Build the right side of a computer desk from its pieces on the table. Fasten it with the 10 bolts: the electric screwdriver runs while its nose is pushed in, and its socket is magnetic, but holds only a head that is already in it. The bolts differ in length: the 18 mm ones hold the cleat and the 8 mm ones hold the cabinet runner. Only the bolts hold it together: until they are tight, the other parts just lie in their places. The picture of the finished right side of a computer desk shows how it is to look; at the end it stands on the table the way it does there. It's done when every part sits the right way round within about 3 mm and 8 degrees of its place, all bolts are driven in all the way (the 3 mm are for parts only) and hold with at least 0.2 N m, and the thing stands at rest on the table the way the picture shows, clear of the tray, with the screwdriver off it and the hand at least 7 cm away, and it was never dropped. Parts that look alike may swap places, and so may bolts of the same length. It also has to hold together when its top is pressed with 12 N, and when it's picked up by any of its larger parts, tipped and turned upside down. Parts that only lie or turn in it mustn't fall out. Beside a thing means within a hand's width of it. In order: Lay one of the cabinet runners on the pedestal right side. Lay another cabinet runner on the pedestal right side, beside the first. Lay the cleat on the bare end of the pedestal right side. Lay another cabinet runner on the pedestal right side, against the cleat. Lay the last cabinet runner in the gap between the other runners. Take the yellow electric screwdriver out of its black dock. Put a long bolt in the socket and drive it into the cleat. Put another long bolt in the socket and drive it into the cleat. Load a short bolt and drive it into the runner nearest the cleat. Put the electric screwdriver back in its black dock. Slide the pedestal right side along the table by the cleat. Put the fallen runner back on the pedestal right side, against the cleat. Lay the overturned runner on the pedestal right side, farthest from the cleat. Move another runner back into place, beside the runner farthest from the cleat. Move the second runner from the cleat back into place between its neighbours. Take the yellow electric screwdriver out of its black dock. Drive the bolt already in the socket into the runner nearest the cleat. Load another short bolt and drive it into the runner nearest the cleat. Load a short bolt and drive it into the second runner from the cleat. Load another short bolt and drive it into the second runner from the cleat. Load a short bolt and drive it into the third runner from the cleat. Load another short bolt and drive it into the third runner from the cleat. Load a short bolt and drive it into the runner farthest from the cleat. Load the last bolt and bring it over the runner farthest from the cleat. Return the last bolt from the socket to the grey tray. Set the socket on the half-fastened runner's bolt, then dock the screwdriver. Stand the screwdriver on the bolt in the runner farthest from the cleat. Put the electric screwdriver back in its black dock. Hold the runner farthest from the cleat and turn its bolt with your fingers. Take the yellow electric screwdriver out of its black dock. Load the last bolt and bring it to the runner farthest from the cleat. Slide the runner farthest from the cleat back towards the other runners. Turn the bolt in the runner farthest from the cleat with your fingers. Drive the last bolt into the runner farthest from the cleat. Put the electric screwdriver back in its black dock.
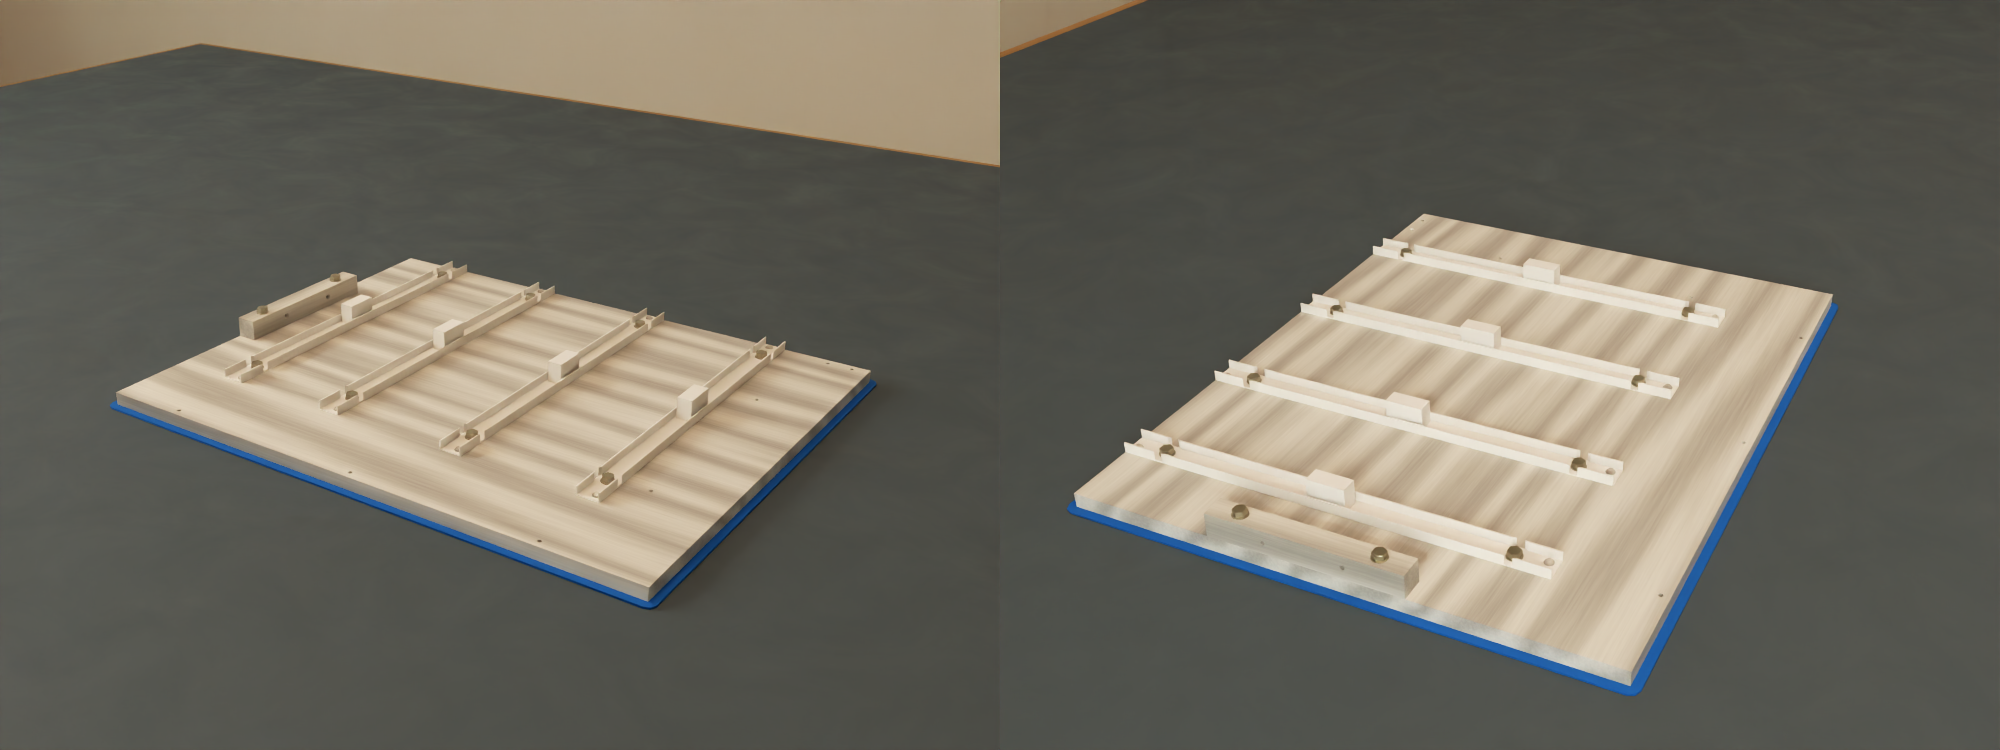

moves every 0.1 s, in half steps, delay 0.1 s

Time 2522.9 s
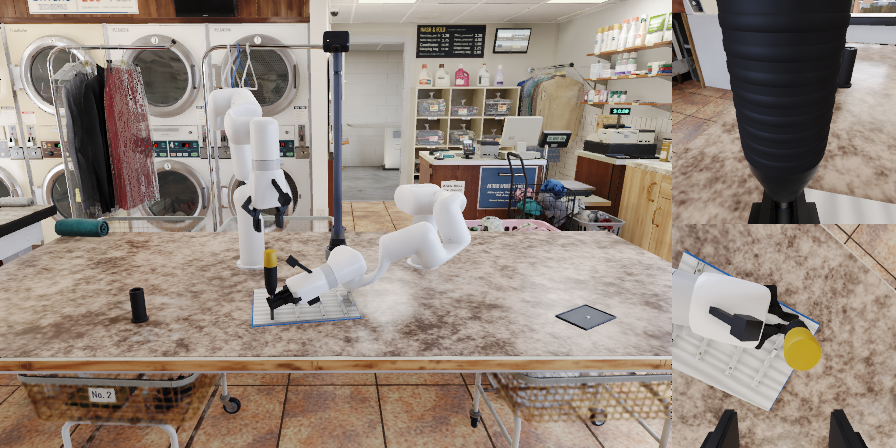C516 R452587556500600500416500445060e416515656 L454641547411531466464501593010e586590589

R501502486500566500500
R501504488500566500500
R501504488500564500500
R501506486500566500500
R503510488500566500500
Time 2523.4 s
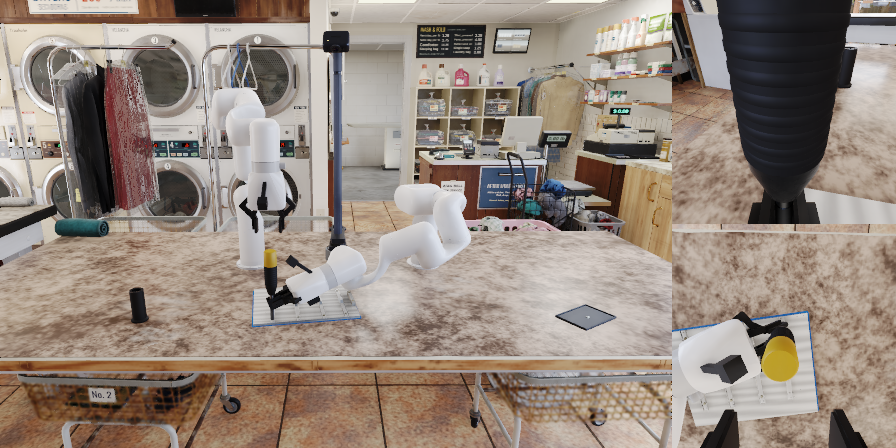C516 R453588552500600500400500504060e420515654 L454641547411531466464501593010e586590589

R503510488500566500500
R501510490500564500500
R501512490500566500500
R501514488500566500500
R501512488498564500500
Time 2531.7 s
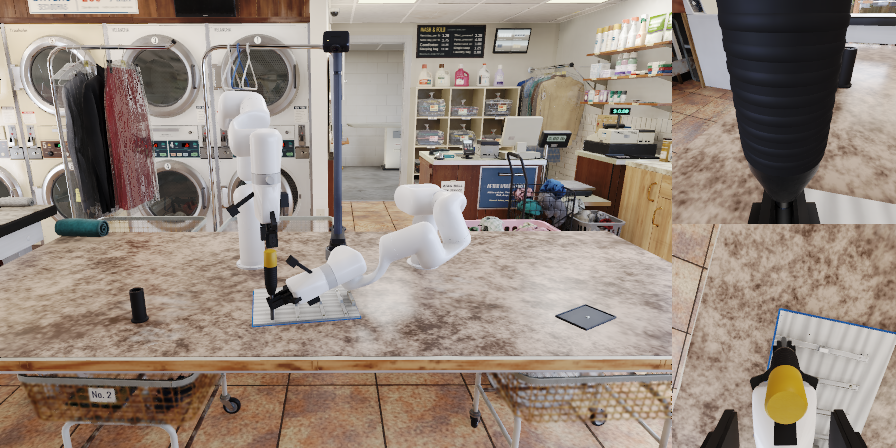C516 R454594546500600500464500593060e426517648 L454641547411530466464501593010e586590589

R500540502
R501542502
R501540502
R500532502498500500500
R500520500
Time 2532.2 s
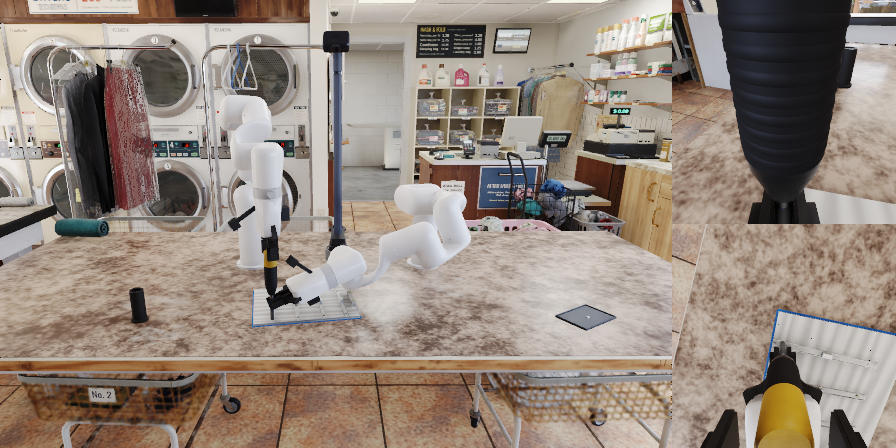C516 R454605547500600500464500593060e428517647 L454641547411531466464501593010e586590589

R500516500
R500518500
R500516500
R500516500
R500516500
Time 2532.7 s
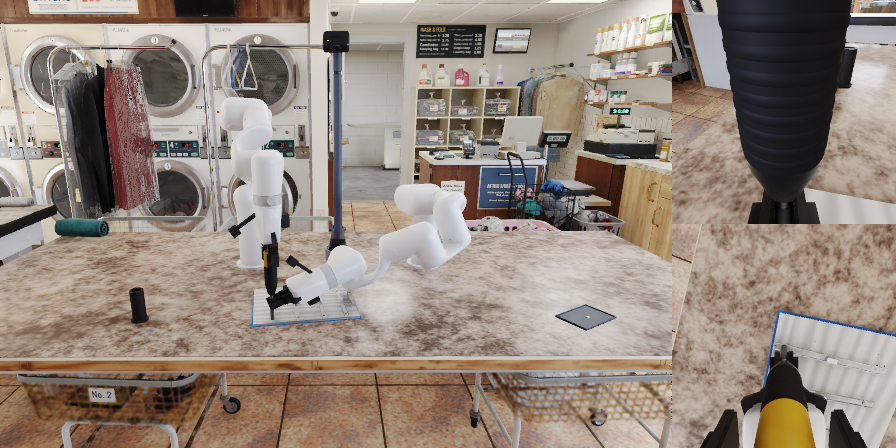C516 R454610547500600500464500593060e428517646 L454641547411531466464501593010e586590589

R500512500
R500508500
hold
R500502500
R500502500500500500460
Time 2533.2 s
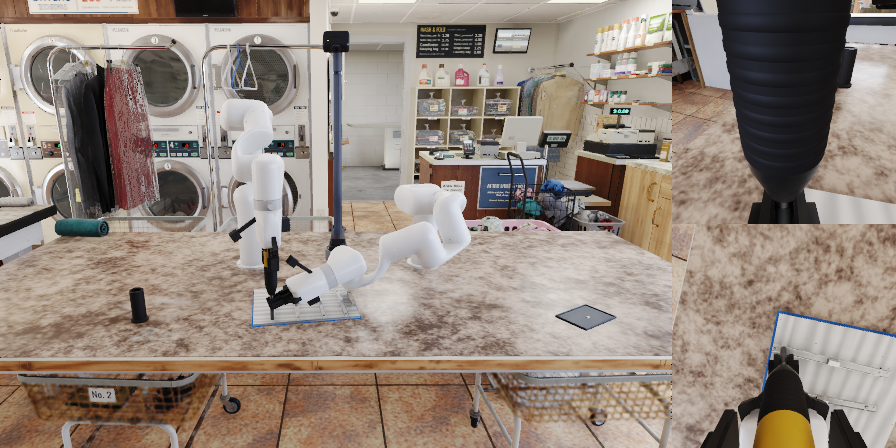C516 R454612547500600500464500593060e429518646 L454641547411531466464501593010e586590589

R500502500500500500460
R500500500500500500460
R500498500500500500460
R500498500500500500460
R500500500500500500465
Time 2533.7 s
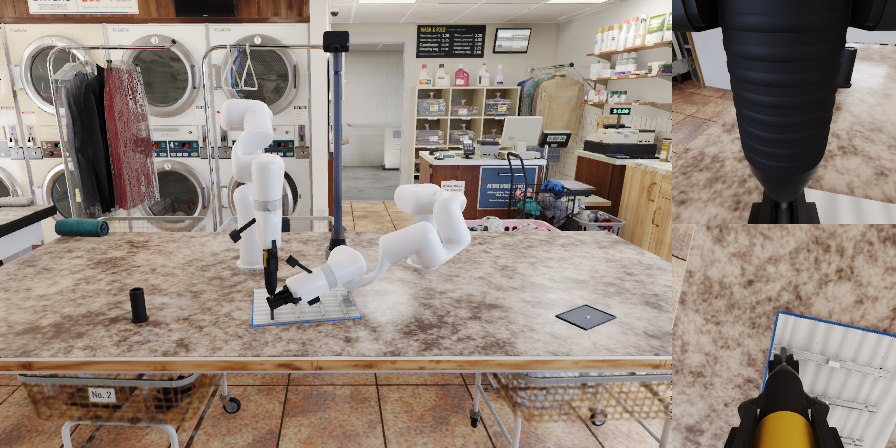C516 R454612547500600500464500593035e429518646 L454641547411531466464501593010e586590589

hold
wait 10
L500500500500500500516
hold
hold
hold
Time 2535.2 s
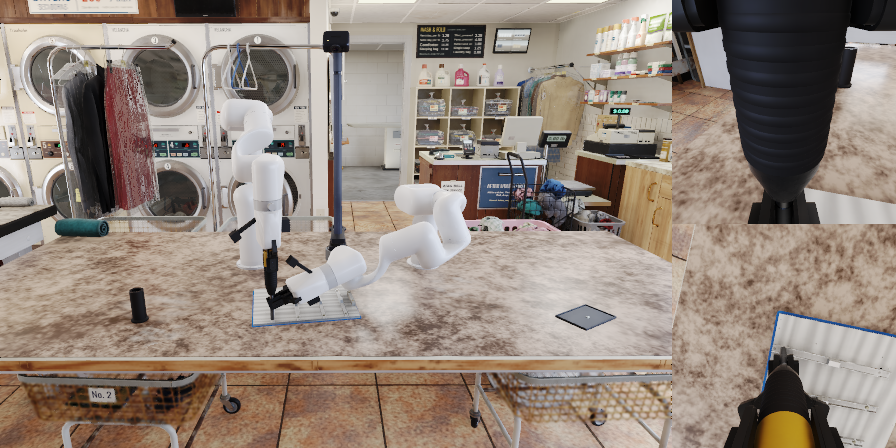C516 R454612547500600500464500593035e429518646 L454641547411531466464501593011e586590589

hold
hold
hold
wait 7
R500498500 L503500503
R500496500 L515500506
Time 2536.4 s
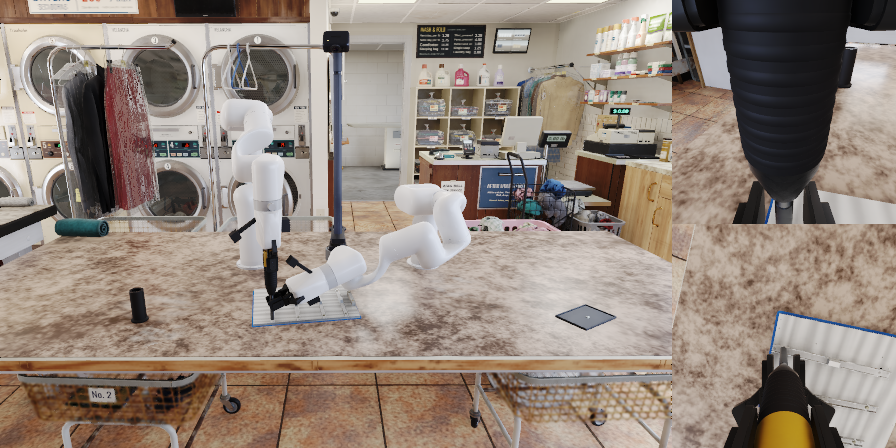C516 R454612547500600500464500593035e429518646 L454641547411530466464501593026e586590589

R500490500 L527498509
R500484500 L538494512
R500476498 L543490519
R500474498 L549488519
R500478500 L547486518
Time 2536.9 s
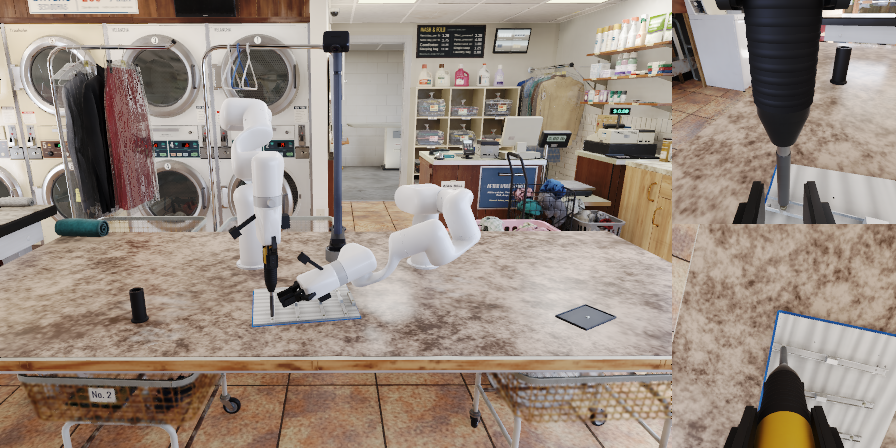C516 R454608547500600500464500593035e428517646 L464639551411531466464501593026e596586590

R500486500 L538488514
L522492510
hold
hold
hold
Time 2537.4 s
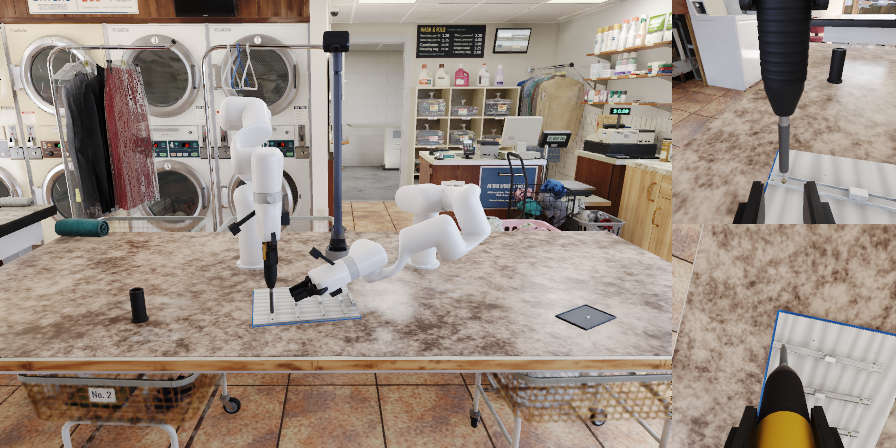C516 R454607547500600500464500593035e428517647 L470637553411531466464501593026e602584592

hold
L500500500
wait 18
R500484500
R498464500
R484450498500490500500
R461452500500476502500
R444454502500468500500
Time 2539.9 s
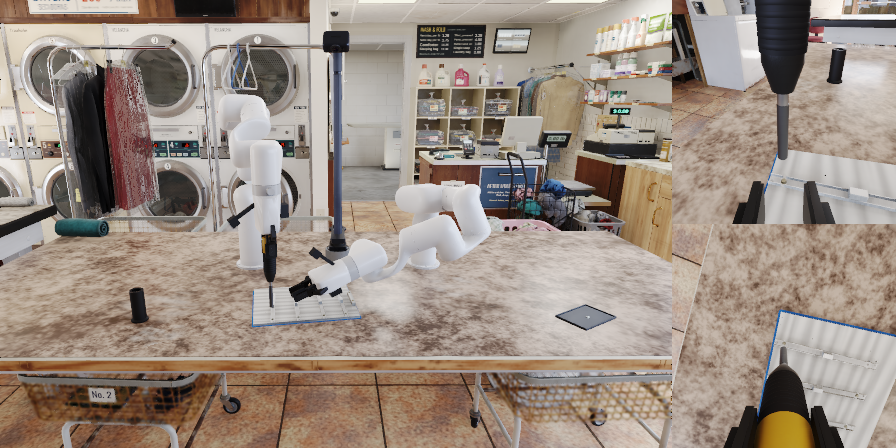C516 R453601547500600500461500592035e426517648 L470637553411530466464501593026e602584592

R440456501500464500500
R439466505502462500500
R439468505500462500500
R438470501500464500500
R440472501502464500500
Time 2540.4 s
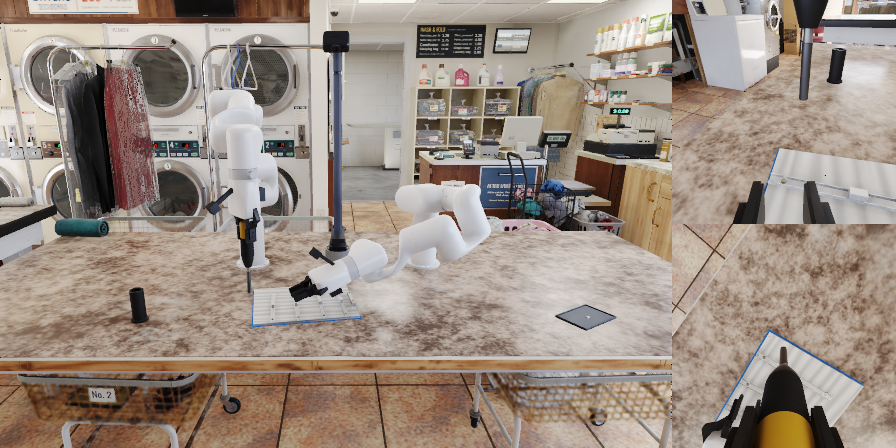C516 R436591548500600499433500574035e419516653 L470637553411530466464501593026e602584592

R442474502501464502500
R440474501500464502500
R441478504500464500500
R441480504500464500500
R440482501500464500500
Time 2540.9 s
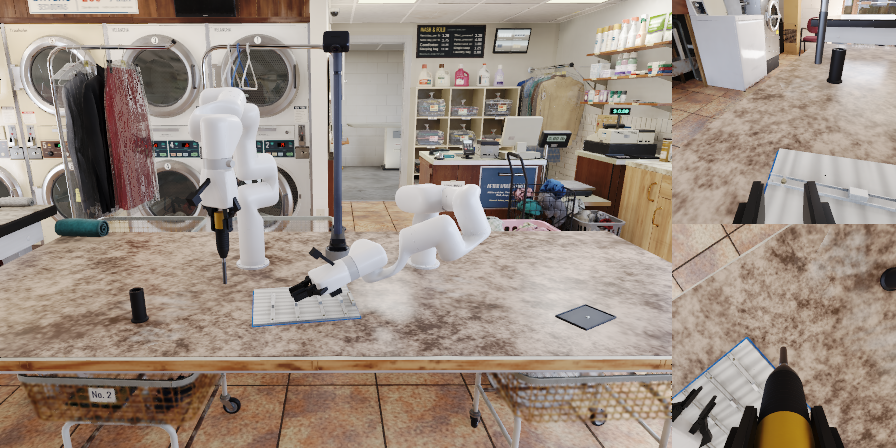C516 R420584548499600500411500546035e415515655 L470637553411531466464501593026e602584592

R440486501500464500500
R439488503500464500500
R439488503500464500500
R442488502500464500500
R442492502501464502500
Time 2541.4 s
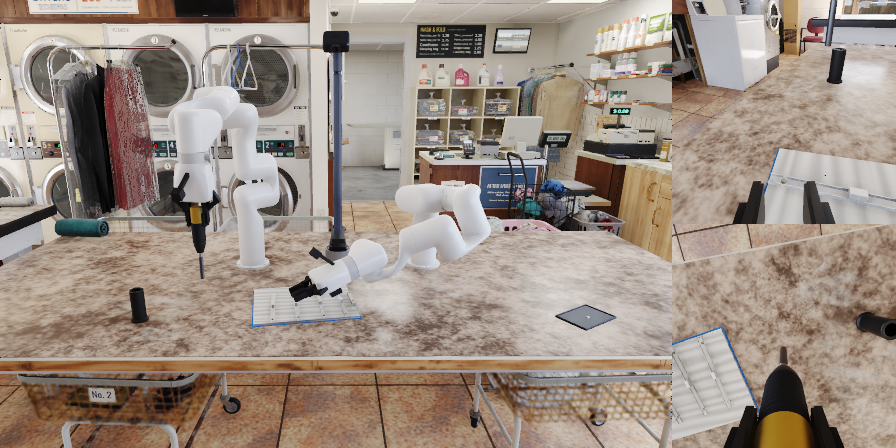C516 R404581549500600500401500513035e413515656 L470637553411531466464501593026e602584592

R450496502501470502500
R458496502500476500500
R463494501500476500500
R450498502500472500500
R444500502500468500500
